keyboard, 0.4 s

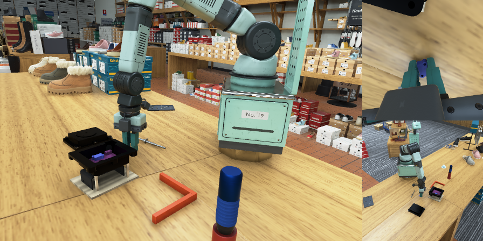R -155 369 775, 0 100 0, -96 0 28, 16. Camera 389, 1 32 95, 100 -4 0

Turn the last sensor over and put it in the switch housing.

> a7 r47 s13 i1 q5 x3
